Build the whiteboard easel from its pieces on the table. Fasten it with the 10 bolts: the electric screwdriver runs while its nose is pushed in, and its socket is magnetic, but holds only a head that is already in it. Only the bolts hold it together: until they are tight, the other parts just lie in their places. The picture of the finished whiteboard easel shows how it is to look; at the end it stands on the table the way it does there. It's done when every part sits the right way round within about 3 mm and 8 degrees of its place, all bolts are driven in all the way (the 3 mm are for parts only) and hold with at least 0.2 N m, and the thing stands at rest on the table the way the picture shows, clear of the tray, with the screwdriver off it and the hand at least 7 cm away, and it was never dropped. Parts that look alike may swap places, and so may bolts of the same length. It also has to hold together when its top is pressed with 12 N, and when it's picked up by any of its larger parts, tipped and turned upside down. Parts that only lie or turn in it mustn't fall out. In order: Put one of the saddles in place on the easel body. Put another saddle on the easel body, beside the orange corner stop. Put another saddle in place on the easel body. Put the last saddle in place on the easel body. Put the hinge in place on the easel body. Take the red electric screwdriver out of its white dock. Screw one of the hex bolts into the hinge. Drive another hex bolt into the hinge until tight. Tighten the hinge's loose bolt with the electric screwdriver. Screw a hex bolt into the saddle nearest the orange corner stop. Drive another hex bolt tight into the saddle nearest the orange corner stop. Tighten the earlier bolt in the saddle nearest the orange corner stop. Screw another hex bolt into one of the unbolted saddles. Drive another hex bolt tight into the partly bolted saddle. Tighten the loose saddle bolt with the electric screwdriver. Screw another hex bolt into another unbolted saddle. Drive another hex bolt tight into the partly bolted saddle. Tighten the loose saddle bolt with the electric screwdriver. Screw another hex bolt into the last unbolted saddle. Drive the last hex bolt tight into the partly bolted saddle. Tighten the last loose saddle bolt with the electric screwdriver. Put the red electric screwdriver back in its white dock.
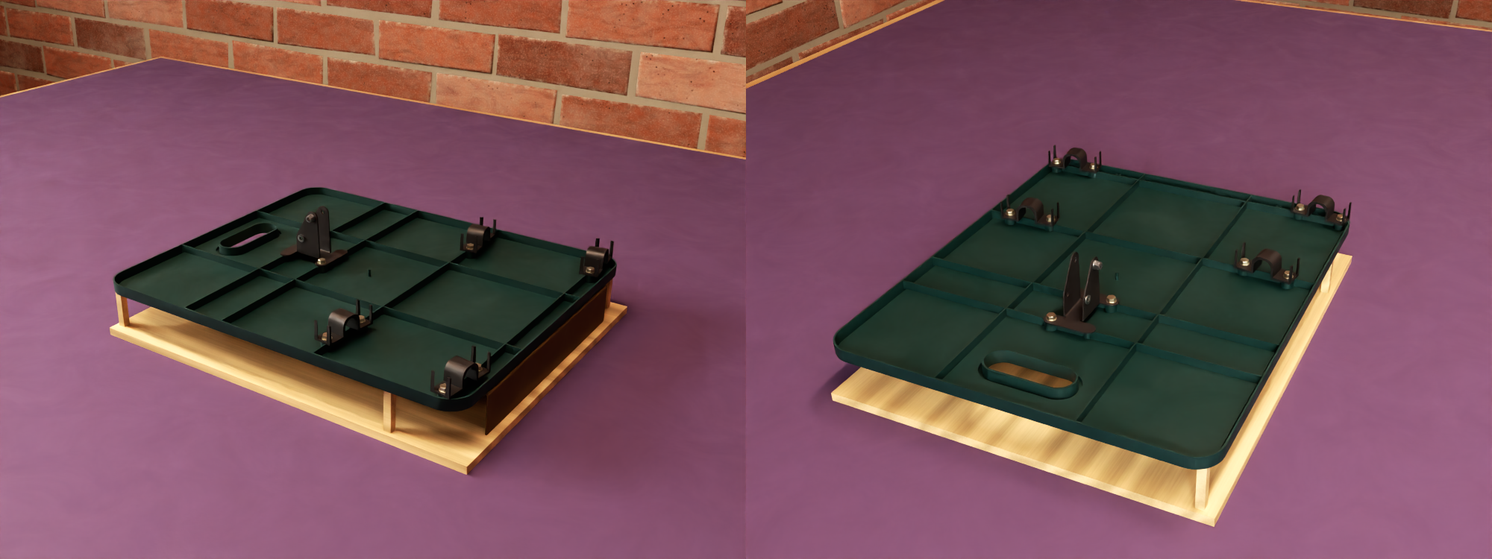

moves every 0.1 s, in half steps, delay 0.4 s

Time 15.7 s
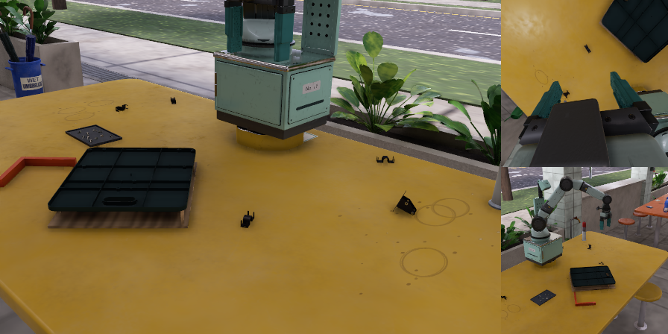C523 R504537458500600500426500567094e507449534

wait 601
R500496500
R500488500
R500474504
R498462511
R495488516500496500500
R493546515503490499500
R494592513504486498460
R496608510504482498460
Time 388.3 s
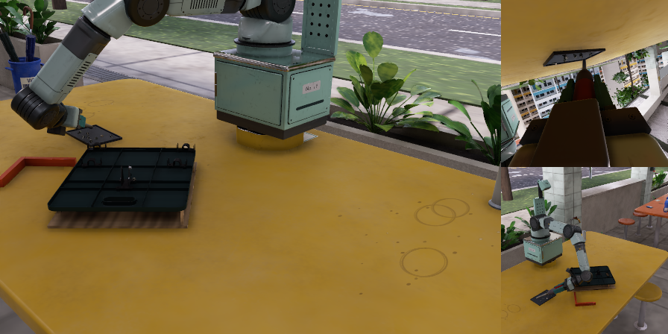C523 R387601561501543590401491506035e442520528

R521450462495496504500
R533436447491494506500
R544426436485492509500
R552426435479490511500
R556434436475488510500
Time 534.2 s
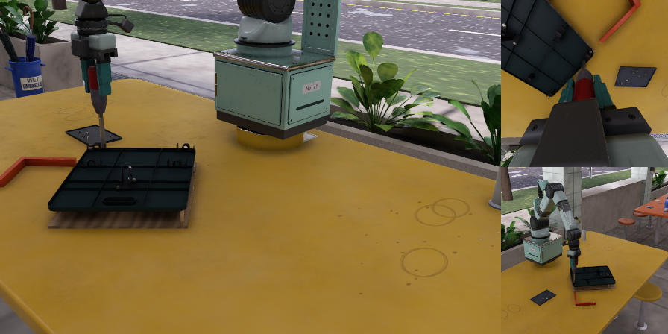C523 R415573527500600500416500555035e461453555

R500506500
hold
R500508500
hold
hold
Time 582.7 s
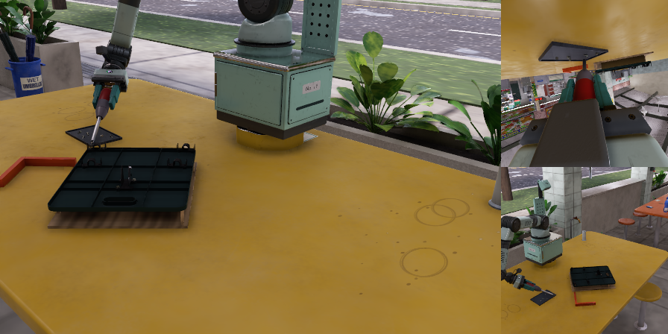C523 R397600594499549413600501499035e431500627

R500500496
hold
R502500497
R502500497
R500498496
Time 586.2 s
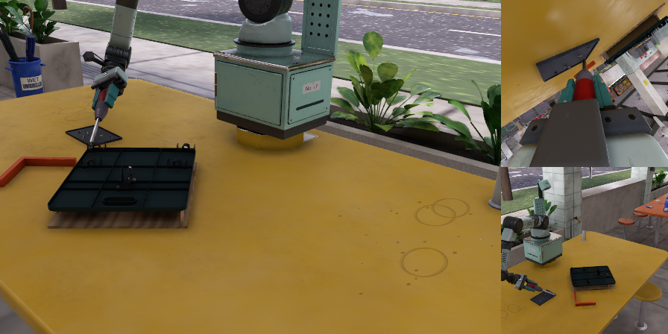C523 R397601592498547412589460477035e429501624

R503506499494486529500
R503502499497486528500
R501498498500490519500
R501498503500494507500
R500496507
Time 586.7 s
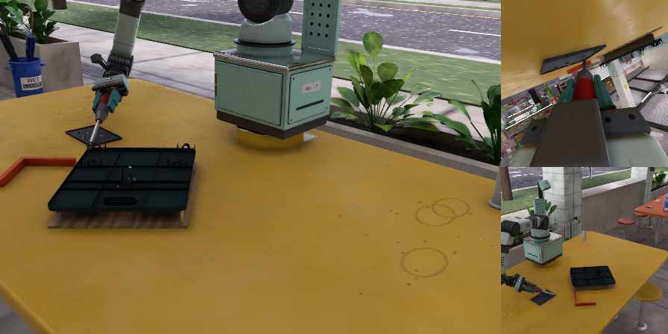C523 R397604593498539408598483490035e430507629

R502494513
R499490516
R500490519502500501500
R500490519504500500500
R500492519504500500500
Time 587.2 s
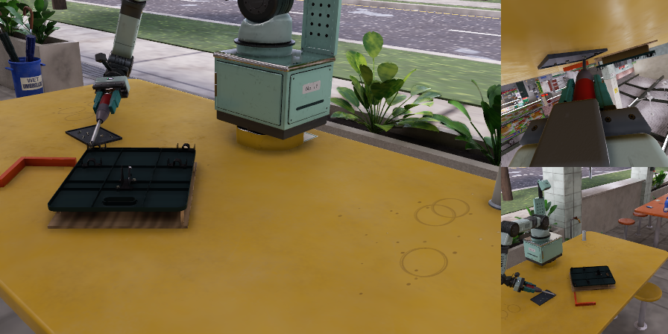C523 R397603594499539408599491495035e430507630

R499494513
R501498510
R501498506500500500500
hold
hold
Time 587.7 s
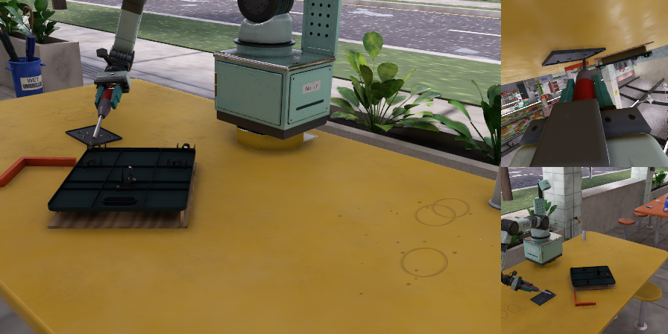C523 R397601599499542409599491495035e431505631

hold
Re509500515
hold
hold
hold
hold
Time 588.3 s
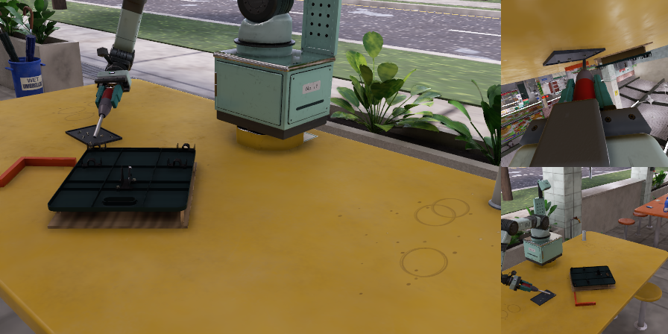C523 R397601600499542409599491495035e432505633

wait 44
R497500501499498502500
R496500500500496504500
R494498499502492508500
R490496496503486514500
R484494495502478520500
R476494492503468530500
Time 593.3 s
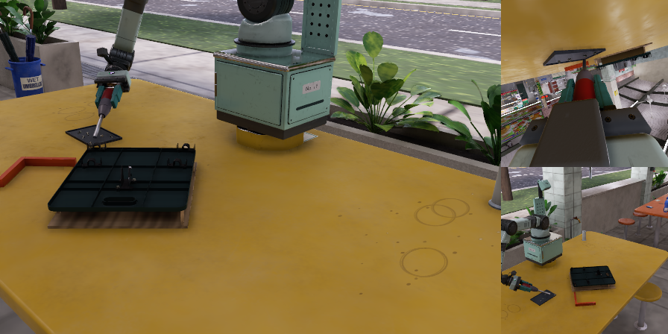C523 R397601600500542409600493496035e432505633

R472494492502462534500
R473494490501462533500
R478496494499468528500
R483496494498476522500
R486496496497482517500
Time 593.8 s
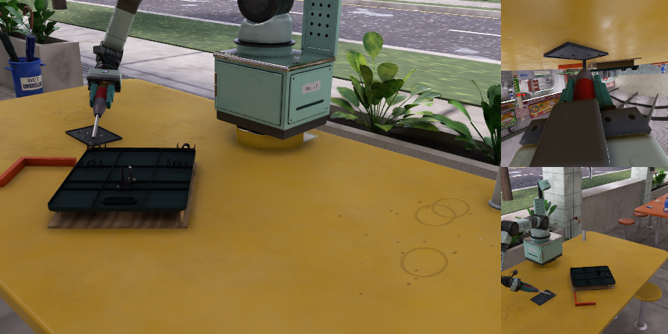C523 R392600598511546412597514520035e430508630

R492496497498488511500
R494496499499492506500
R494496499499494506500
R497498498500494504500
R498500499
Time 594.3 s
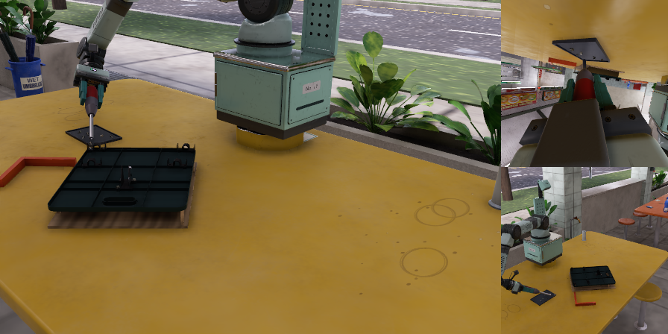C523 R388599597521548415586532540035e428512627

R497500501499498502500
R497498501499498502500
hold
hold
hold
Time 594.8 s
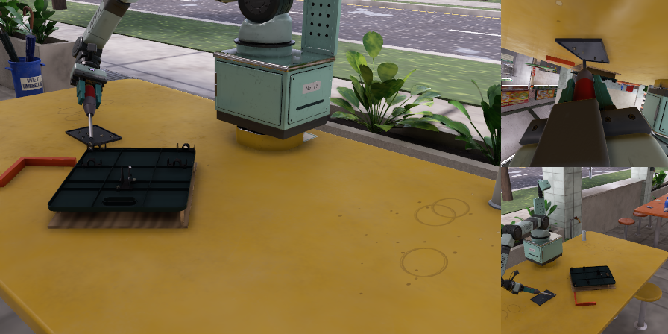C523 R386599596523549416583535543035e427513626

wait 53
R500498496
R501498491
R503500488
R504502486
R504504486
R504504486
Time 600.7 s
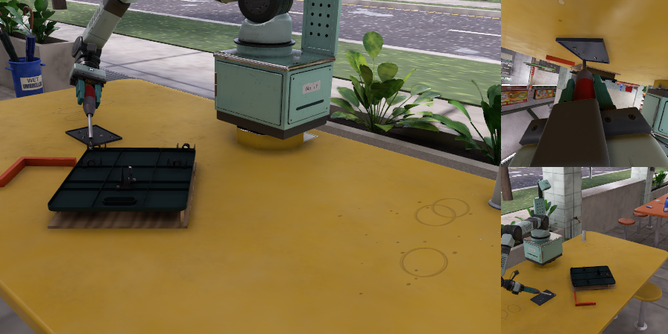C523 R386599595523549416583536544035e427512626

R503504488
R501502491
R501500494
R502500497
R501500498
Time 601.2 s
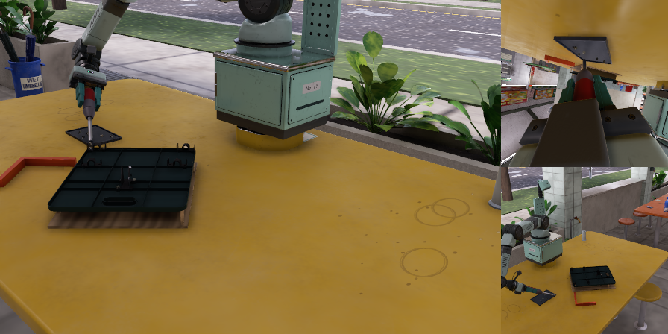C523 R387600592523549416582536544035e427512624

R501500498
hold
R501500498
R501500498497496508500
R501500498495488520500
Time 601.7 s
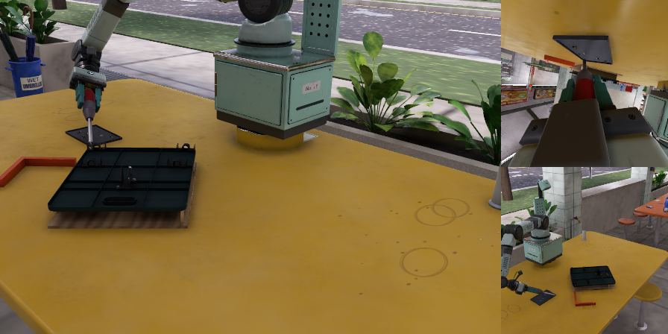C523 R388600591523549416583536544035e427512624

R501500498492484528500
R501500498490482531500
R501500498490482531500
R501500498492480532500
R501500498492480532500
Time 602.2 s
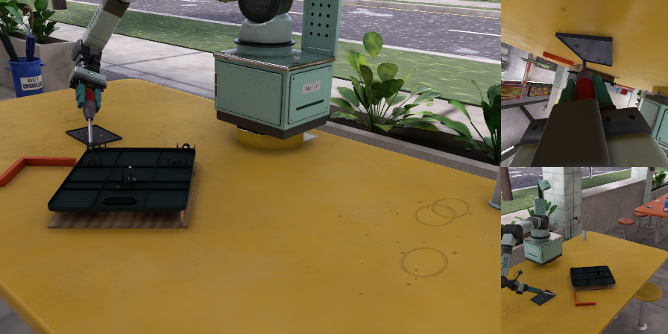C523 R388600591523549416574547548035e427511625

R501500498491482530500
hold
R501500498503504492500
R501500498507514474500
R501500498510516469500
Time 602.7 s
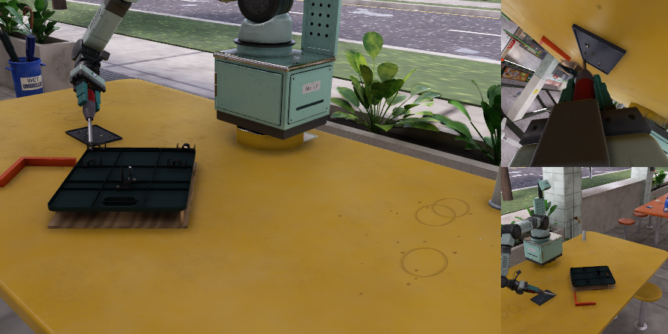C523 R388600590523549416548570553035e428512628

R499500497508516468500
R501500498509518466500
R500500500508518468500
R500500500510518469500
R500500500510518469500
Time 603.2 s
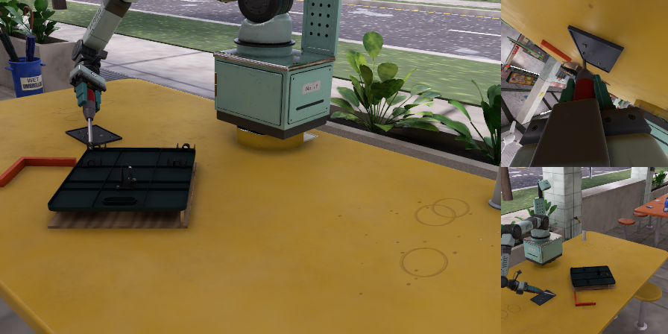C523 R388600590523549416565557551035e427512626

R500498500510518469500
R500500500510518469500
R498500499510518469500
R500500500510518469500
R500500500510520469500
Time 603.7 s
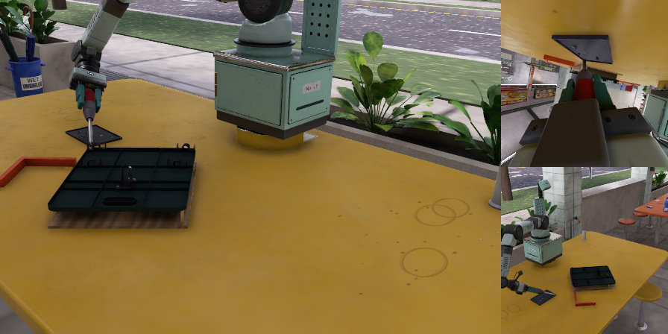C523 R388600590524548416586529541035e426512623

R500500500509518470500
R500500500509518470500
R499502502504510482500
R499504502495498504500
R500508504486490519500
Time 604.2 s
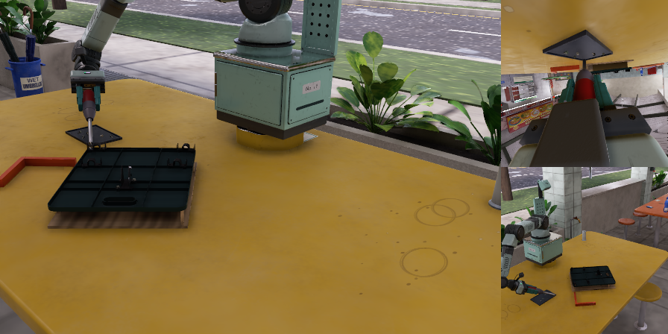C523 R388600590524548416596499527035e425511621

R500510504484488523500
R498508503484488523500
R498508503484486526500
R499506502486488527500
R500504500489488526500
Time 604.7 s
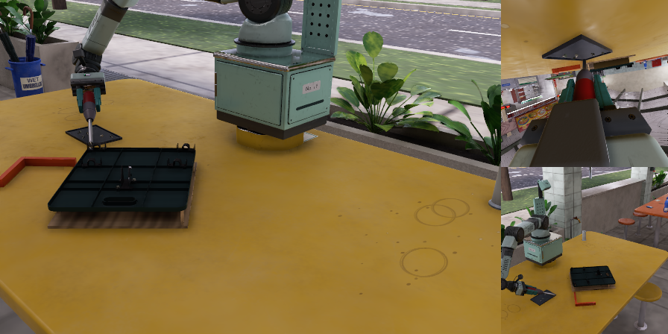C523 R388602591524544413596503529035e426516623

R499500502495492520500
R498498503498496511500
R497496508
R498494511
R496492514
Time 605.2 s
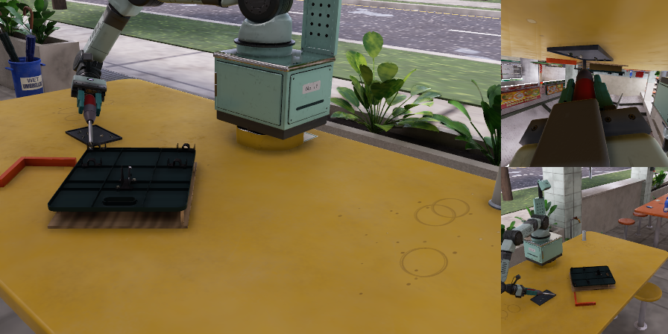C523 R388603592525539412589528537035e427521626

R494490517503500499500
R496490518
R495490516503500502500
R496494514
R495496511
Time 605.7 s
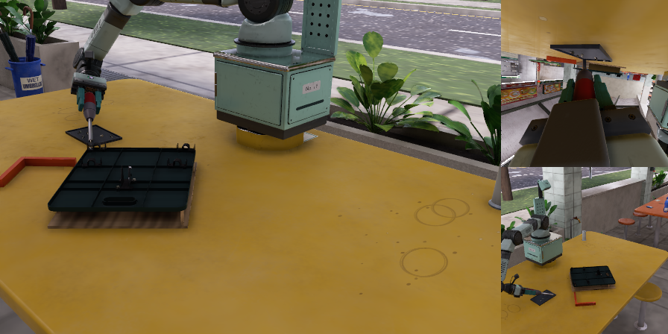C523 R387602595525541412588528538035e427521627

hold
R501498503500500500500
hold
hold
hold
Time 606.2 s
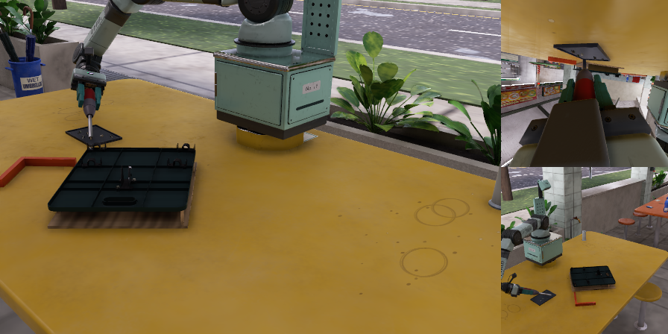C523 R386601598524543413588529538035e427521627

Re505502508
hold
hold
hold
hold
hold
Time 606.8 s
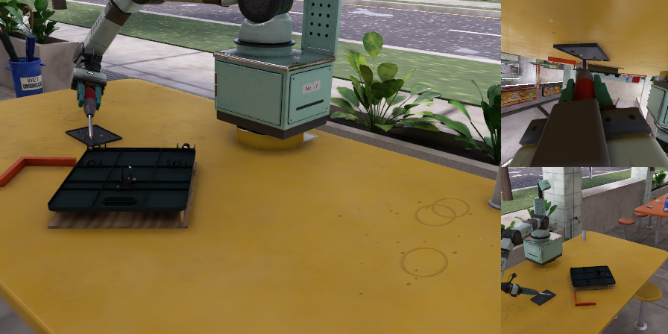C523 R386601598524543413588529539035e428520628

hold
hold
hold
hold
hold
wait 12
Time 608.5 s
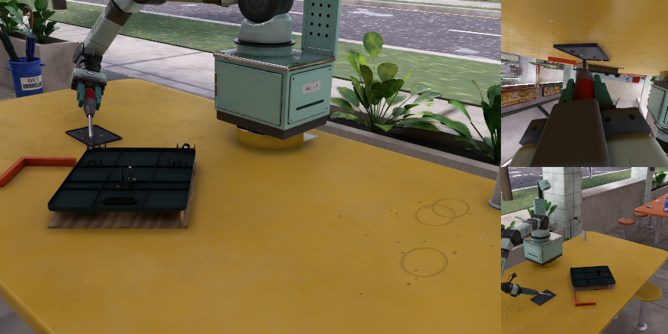C523 R386601598524543413588528539035e428520628

hold
hold
hold
hold
hold
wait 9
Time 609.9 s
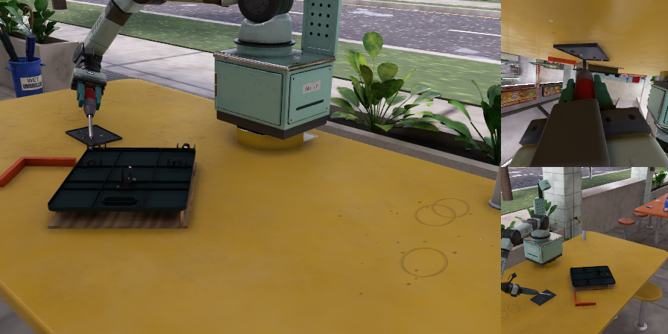C523 R386601598524543413588528539035e428520628

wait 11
R499494502
R499486502
R499474497502498501500
R501458487502496504500
R502440471506488513500
R501422453513478525500
R503414438519470533500
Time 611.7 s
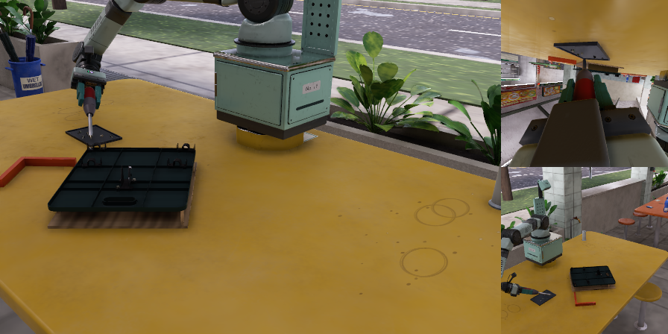C523 R386599598524543413588529539035e428518628

R505420430520466536500
R508430423520464536500
R511438413520460536500
R516448409518460535500
R516456409518460532500
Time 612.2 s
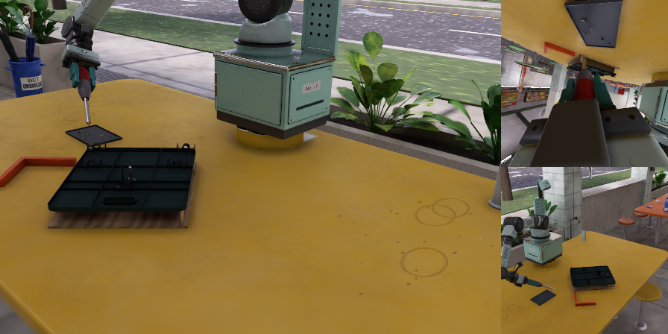C523 R386581587529558424572539557035e430490616

R519462404518458532500
R522470403518458532500
R525474403516456531500
R527480404517456529500
R528484405517456529500
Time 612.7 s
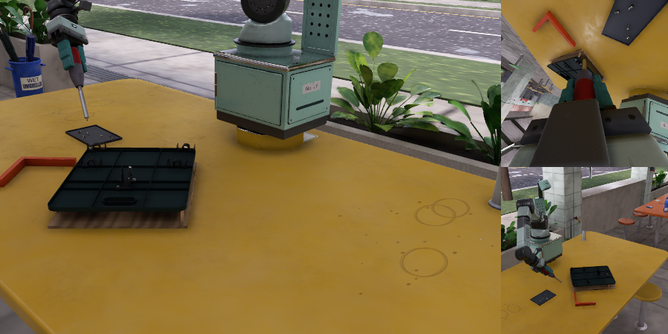C523 R390567563529580448531543585035e438468595

R534486403517454529500
R534490406518454528500
R534494406519454526500
R536498404518454525500
R538500408517458522500
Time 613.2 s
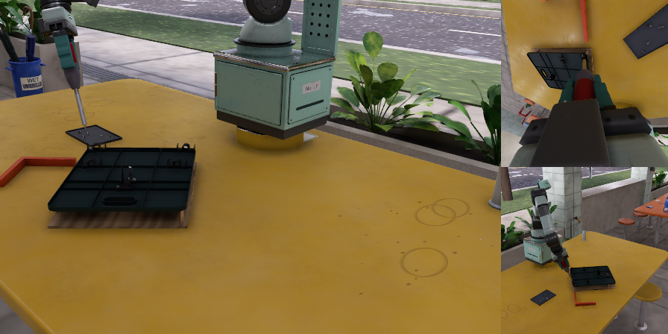C523 R397562537520594474482530594035e448457574

R532504421513466517500
R526508436510476511500
R517510454506488506500
R512510465502494504500
R508512479
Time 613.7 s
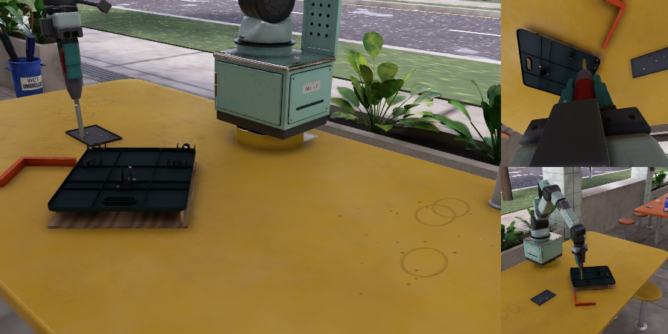C523 R407562512504600495441506581035e457456555

R505512489
R502510497
R501506498
R500504500
R500502500
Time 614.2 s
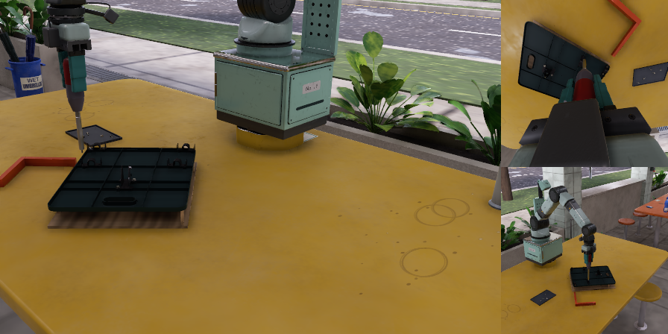C523 R411565502499600499434500575035e459459548

hold
R500500500
hold
hold
hold
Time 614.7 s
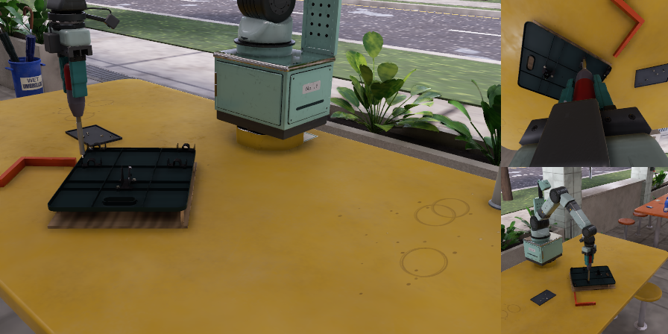C523 R411567501499600499434500575035e458460548

hold
hold
hold
hold
hold
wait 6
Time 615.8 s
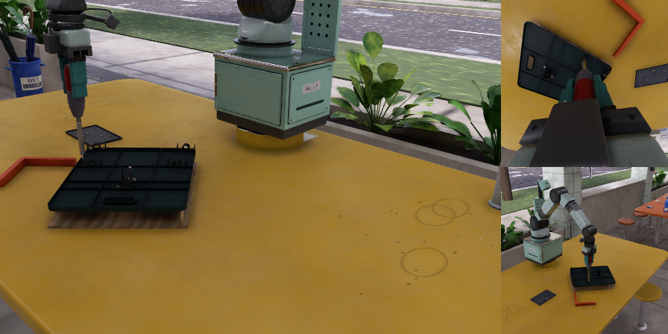C523 R411567501499600499434500575035e458460548

hold
hold
hold
hold
hold
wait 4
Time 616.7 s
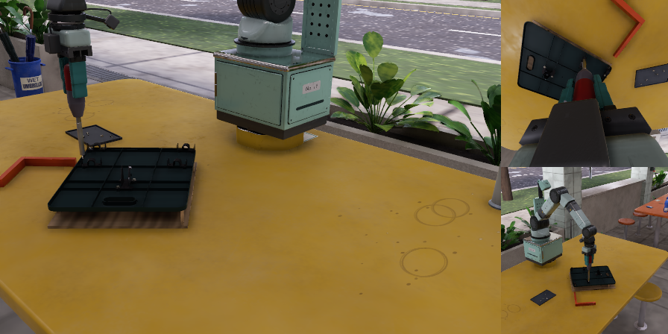C523 R411567501499600499434500575035e458460548

hold
hold
hold
hold
hold
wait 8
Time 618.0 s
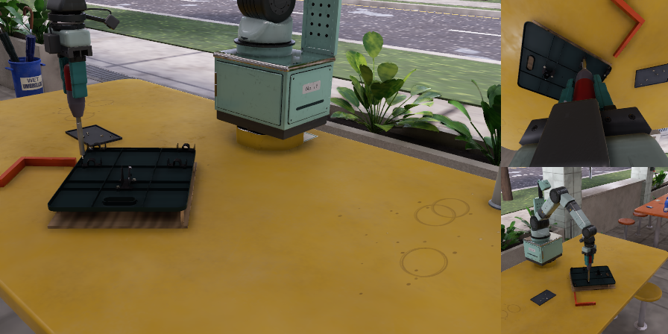C523 R411567501499600499434500575035e458460548

hold
hold
hold
hold
hold
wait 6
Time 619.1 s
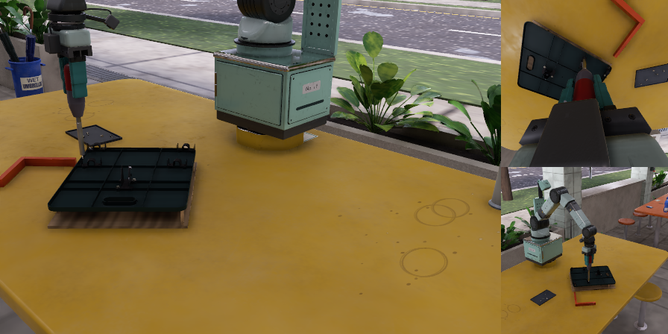C523 R411567501499600499434500575035e458460548

hold
hold
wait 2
R500504500
R502510501
R502512501
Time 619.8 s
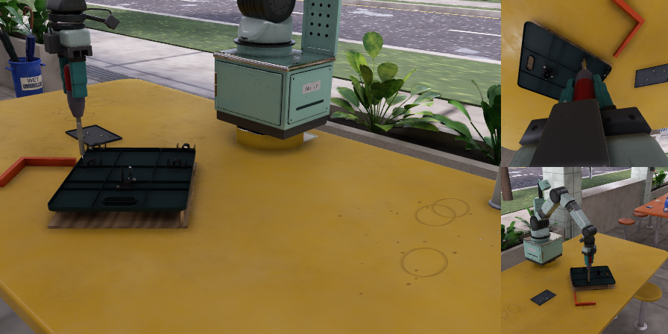C523 R411567501499600499434500575035e458460548

R500510500
R500508500
R500504500
hold
hold
hold
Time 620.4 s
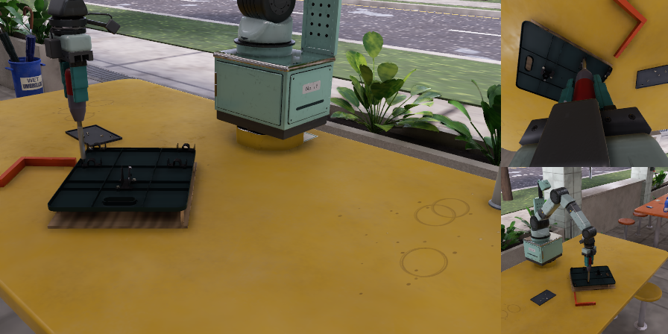C523 R411570502499600499434500575035e457461547

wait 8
R498498499
hold
R500500500
R500502500
R500504500
hold
R500502500
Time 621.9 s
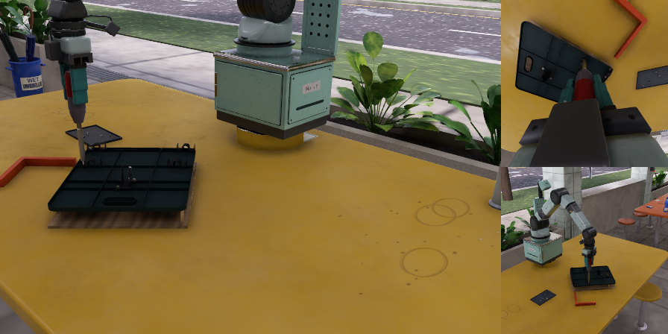C523 R411570501499600499434500575035e457461547

hold
hold
hold
hold
hold
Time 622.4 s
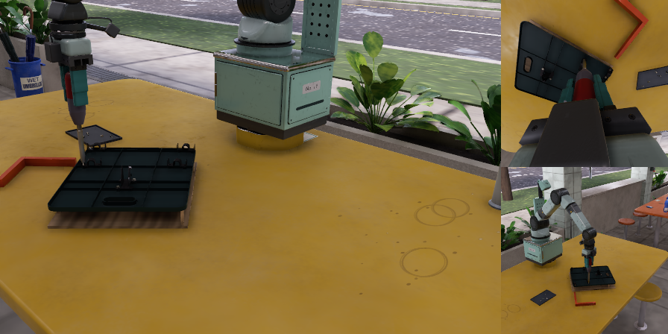C523 R411571501499600499434500575035e457462547

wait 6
R500500500
R500502500
R500502500
hold
R502500501
hold
R499500502
R497500501
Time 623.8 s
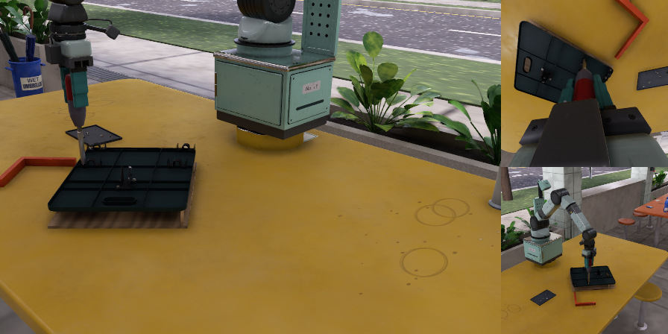C523 R411572501499600499434500575035e456462547

R497500498
R498500496
R502500497
hold
R502500501
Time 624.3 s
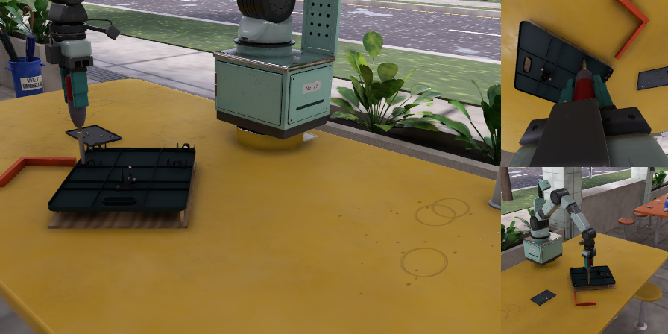C523 R411572502500600499434501575035e456462547

hold
hold
hold
hold
hold
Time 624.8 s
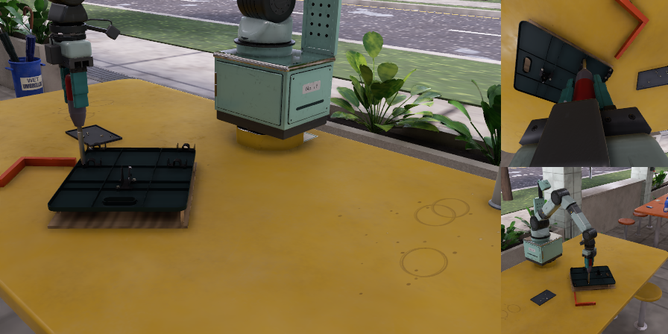C523 R411572501499600500434500575035e456462546

Re509500489
hold
hold
hold
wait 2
R500504500
